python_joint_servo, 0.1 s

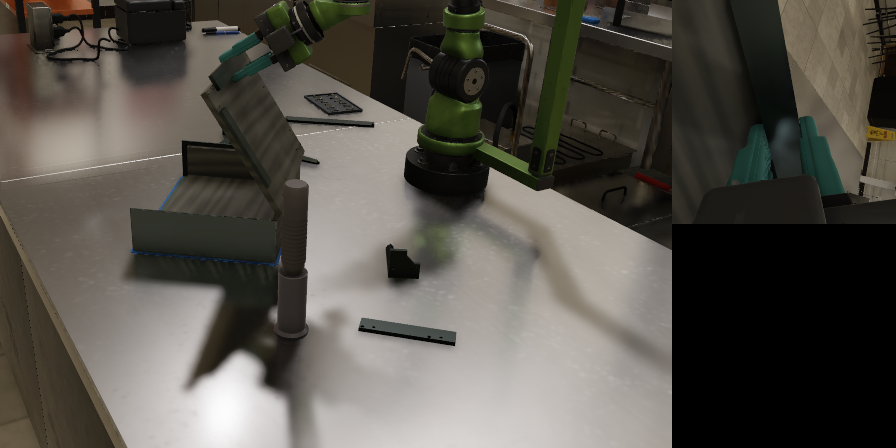R joints -4 2 11 119 -87 48 1, 459 -26 271, 69 -48 -54, 42 -35 84, 25. Camera 977 1098 604, -49 -75 -44, -85 52 5
arm.servo_j([-0.067, 0.034, 0.183, 2.077, -1.520, 0.840, 0.022])
arm.gripper.move(0.025)

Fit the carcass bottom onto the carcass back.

arm.servo_j([-0.062, 0.046, 0.180, 2.060, -1.486, 0.837, -0.018])
arm.gripper.move(0.000)
